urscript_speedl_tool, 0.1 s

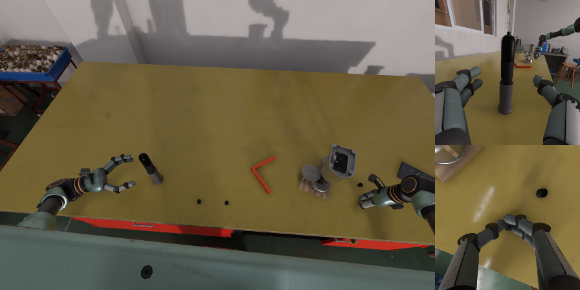R 581 768 227, -2 99 15, 86 -6 50, 3, tips 0 -12 145, 12 2 144, -12 15 147. L -328 658 307, 95 -3 33, 33 0 -95, 89, tips 0 54 146, 12 -53 147, -12 -52 147. Base. Camera 799, 0 84 54, 100 0 0

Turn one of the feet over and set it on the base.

speedl(in_tool([-0.006, -0.015, 0.004, -0.40, 1.08, 0.14]), a=5) # right
rq_move(255) # right
set_thumb([0.000, 0.000, 0.000]) # right
set_index([0.000, 0.000, 0.000]) # right
set_middle([0.000, 0.000, 0.000]) # right
speedl(in_tool([0.003, 0.005, 0.000, 0.00, 0.00, 0.00]), a=5) # left
rq_move(74) # left
set_thumb([0.000, 0.000, 0.000]) # left
set_index([0.000, 0.000, 0.000]) # left
set_middle([0.000, 0.000, 0.000]) # left
set_base([0.000, 0.000, 0.00])
